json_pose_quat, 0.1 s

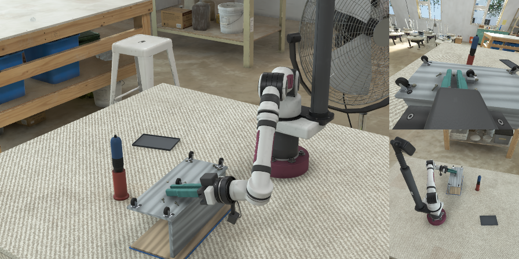R 503 -33 138, 17 -96 -24, -98 -18 1, 13. Camera 1475 824 887, -71 -57 -41, -61 79 -3
{"arm": {"position": [0.503, -0.033, 0.138], "rotation": [0.399, 0.604, -0.503, 0.472], "gripper": 0.013}}

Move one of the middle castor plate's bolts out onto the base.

{"arm": {"position": [0.503, -0.033, 0.145], "rotation": [0.399, 0.608, -0.503, 0.467], "gripper": 0.050}}
